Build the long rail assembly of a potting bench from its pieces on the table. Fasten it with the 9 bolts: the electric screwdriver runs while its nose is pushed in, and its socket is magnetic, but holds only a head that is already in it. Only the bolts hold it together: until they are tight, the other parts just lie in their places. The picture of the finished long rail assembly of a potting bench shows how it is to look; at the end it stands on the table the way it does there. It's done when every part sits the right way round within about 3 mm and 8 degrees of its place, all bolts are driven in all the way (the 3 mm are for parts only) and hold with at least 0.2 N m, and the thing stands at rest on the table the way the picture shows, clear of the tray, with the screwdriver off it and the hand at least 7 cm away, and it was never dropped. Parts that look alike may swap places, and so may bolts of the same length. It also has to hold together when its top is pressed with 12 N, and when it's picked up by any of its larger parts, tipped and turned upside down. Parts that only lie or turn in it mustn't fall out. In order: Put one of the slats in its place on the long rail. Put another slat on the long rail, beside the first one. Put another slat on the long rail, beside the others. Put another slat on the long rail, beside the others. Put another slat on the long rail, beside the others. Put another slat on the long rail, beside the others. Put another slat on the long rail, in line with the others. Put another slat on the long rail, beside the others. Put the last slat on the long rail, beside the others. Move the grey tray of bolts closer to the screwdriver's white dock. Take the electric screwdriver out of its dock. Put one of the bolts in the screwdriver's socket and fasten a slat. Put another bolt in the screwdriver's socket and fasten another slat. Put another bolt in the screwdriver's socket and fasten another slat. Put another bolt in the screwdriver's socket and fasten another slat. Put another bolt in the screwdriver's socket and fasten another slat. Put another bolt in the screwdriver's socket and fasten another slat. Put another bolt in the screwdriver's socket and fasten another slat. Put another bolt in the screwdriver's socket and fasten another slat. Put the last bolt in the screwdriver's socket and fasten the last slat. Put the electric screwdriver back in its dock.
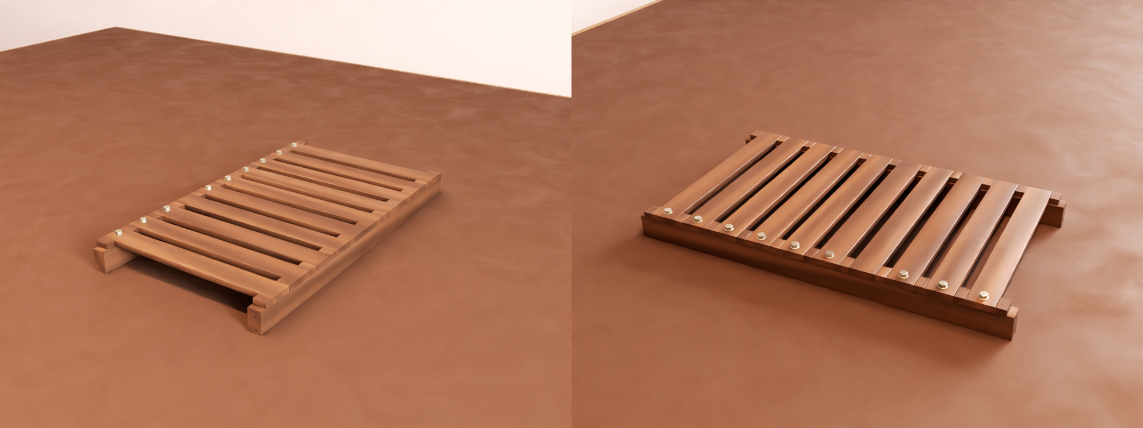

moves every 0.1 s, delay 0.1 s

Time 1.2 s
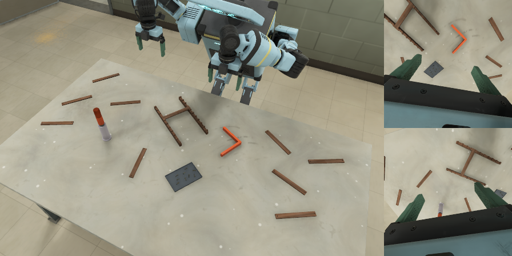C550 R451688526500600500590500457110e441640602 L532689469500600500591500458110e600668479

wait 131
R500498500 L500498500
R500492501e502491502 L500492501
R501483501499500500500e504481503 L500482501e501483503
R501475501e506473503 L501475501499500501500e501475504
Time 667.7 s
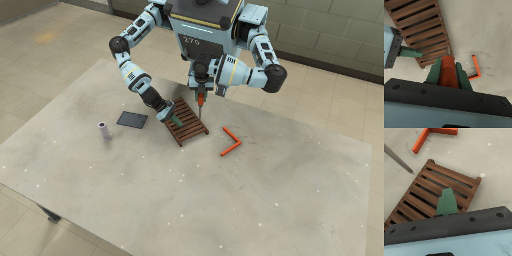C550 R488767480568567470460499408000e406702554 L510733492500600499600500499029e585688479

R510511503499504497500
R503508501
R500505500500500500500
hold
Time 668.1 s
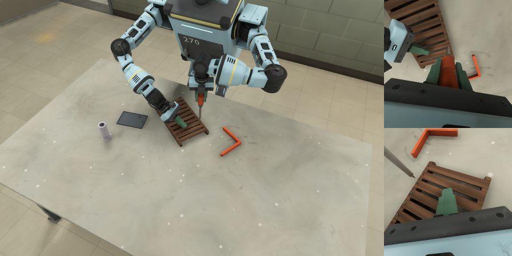C550 R490771481569565467457499410000e407705554 L510733492500600499600500499029e585688479

hold
hold
hold
hold
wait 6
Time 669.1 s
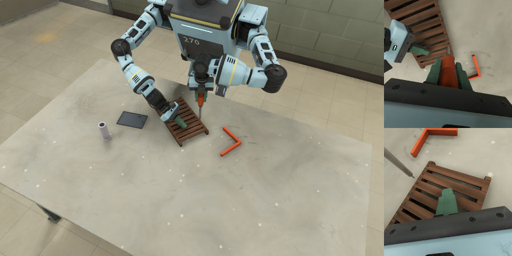C550 R490771481569565467457499410000e407705554 L510733492500600499600500499029e585688479

hold
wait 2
R500501500
R500503500
R500504500
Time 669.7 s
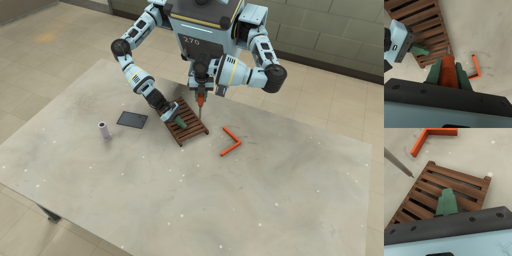C550 R490771481569565467457499410000e407705554 L510733492500600499600500499029e585688479

R500504500
R500504500
R500506501
hold
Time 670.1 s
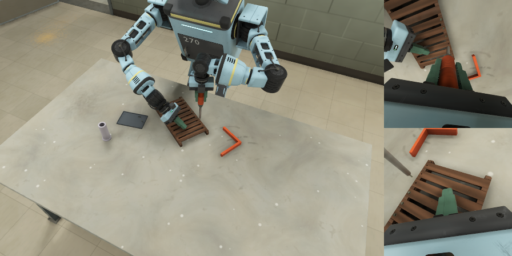C550 R490772481569564466457499410000e408706554 L510733492500600499600500499029e585688479

R500505502
hold
hold
hold
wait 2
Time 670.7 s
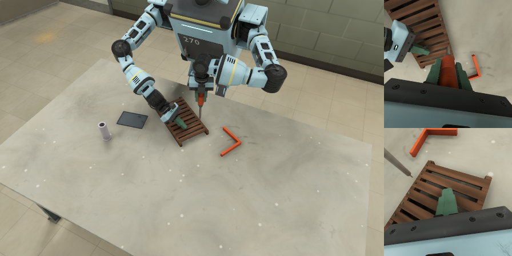C550 R490772481569564466457499410000e408706554 L510733492500600499600500499029e585688479

hold
Re501525511
hold
R498505501
hold
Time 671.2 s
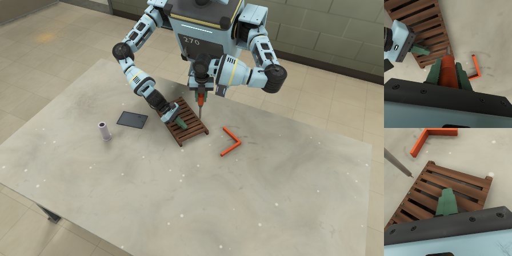C550 R490772481569564466457499410000e408712557 L510733492500600499600500499029e585688479

hold
hold
L499500500
hold
hold
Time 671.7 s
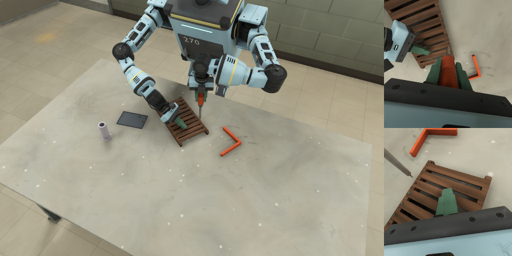C550 R490772481569564466457499410000e408712557 L509733492500600499600500499029e585688479

hold
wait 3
L500501500
L500504502
L500508503
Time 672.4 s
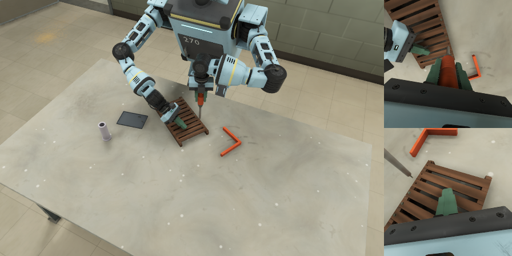C550 R490772481569564466457499410000e408712557 L509734492500600499600500499029e585689479

L500510504
L500510503
L500507501
L499504500
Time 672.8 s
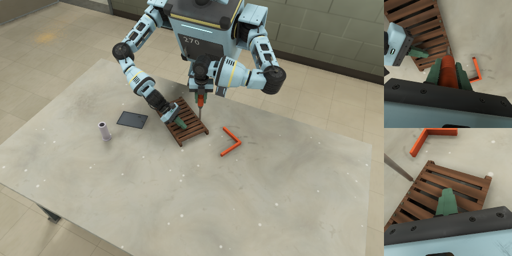C550 R490772481569564466457499410000e408712557 L510738494500600499600500499029e585691480

L499503499
hold
hold
hold
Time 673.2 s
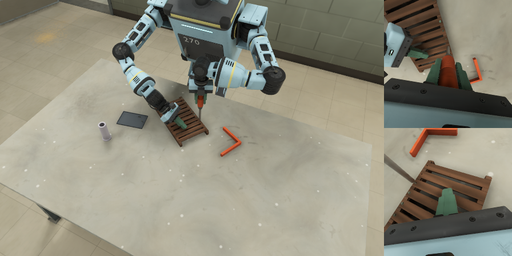C550 R490772481569564466457499410000e408712557 L509739494500600499600500499029e585691480

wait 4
L501502499
L502502498
L503502497
L503501497
hold
